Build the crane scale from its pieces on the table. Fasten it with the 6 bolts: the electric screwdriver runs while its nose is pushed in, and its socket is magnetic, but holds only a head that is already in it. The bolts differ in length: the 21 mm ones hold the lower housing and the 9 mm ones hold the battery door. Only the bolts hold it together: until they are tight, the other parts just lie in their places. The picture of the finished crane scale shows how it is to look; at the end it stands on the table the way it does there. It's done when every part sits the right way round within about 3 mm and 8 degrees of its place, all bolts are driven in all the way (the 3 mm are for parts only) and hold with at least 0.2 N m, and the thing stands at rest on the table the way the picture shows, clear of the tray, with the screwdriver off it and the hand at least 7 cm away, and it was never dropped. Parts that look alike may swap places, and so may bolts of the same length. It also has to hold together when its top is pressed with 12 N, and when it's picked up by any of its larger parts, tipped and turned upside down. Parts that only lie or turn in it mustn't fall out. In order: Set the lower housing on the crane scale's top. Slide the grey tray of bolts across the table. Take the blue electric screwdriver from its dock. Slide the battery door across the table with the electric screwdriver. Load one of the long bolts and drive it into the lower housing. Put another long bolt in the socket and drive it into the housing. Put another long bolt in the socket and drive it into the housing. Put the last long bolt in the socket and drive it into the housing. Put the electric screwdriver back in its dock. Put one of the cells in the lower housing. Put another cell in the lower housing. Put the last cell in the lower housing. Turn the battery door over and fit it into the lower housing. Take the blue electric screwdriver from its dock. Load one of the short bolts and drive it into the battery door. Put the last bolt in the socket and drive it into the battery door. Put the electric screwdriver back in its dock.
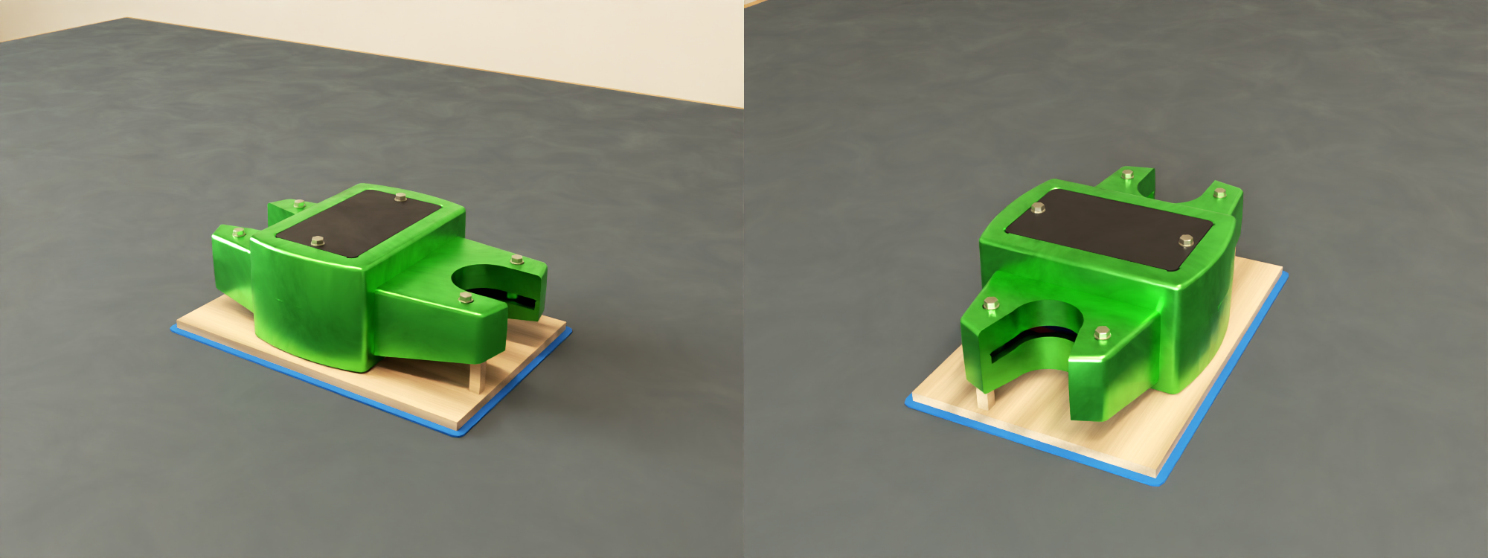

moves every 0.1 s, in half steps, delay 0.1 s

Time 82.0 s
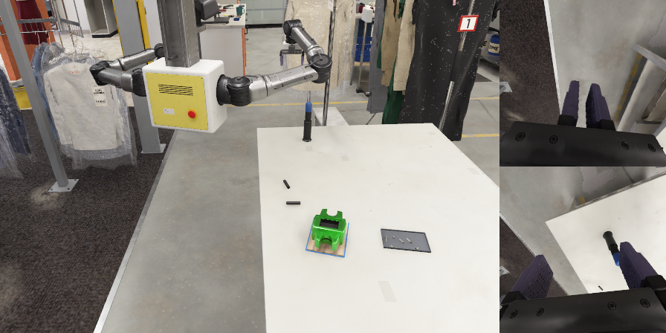C531 R555635733502600501599498488091e576618663 L381663764499600502599501485014e307636734

R525534442500434500500
R527534442500432500500e515520432
R527532440500434500500
R525534438498434500500
R525534442498432500500
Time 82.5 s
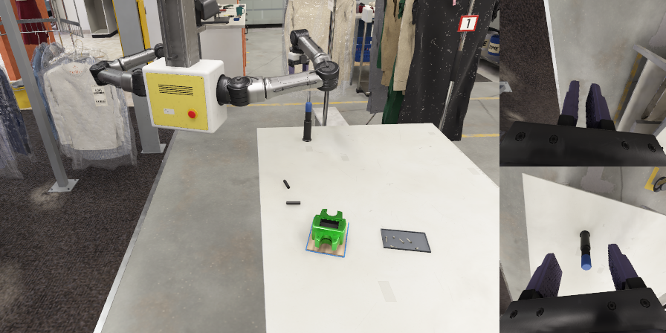C531 R562644718501600502589498546066e581621644 L381663764499600502599501485014e307636734

R525534444500432500500
R525534444500434500500
R525534442500434500500
R527532442500434500500
R527532442500434500500
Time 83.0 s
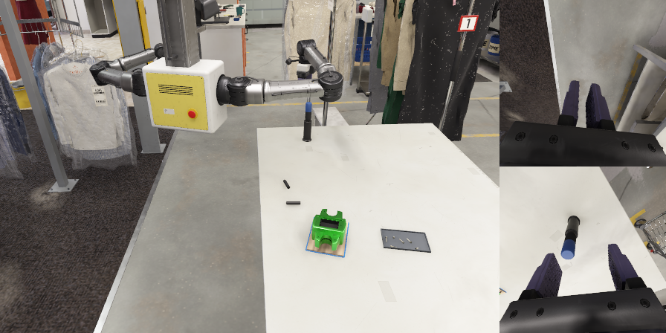C531 R568653703500600502546498589066e582627627 L381663764499600502599501485014e307636734

R525532446498436500500
R521530452498442500500
R514518468500462500500
R506508486
hold
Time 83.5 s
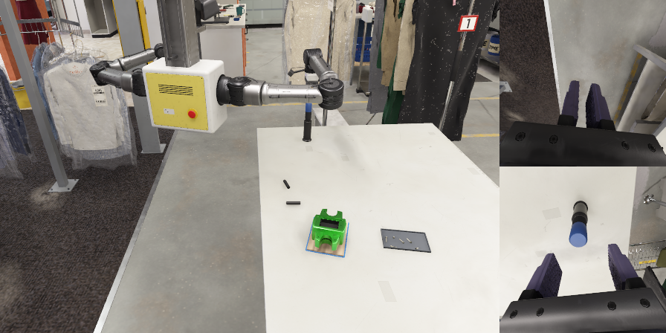C531 R573660692499600501501499600066e579630612 L381663764499600502599501485014e307636734

hold
hold
hold
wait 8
R500504500
R494526496
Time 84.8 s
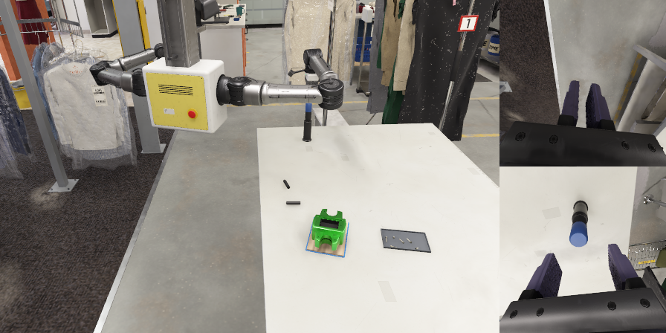C531 R573660692499600501501499600066e579630611 L381663764499600502599501485014e307636734

R490550492500500500484
R490566492
R492566494
R496564498
R498558500
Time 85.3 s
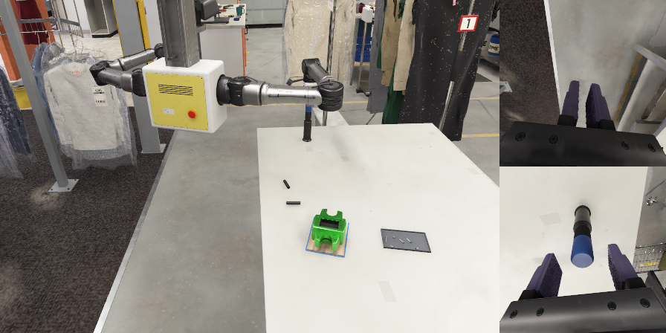C531 R571672690499600501501499600062e579631609 L381663764499600502599501485014e307636734

R500550500
R500538500
R500520500
R500506500
hold
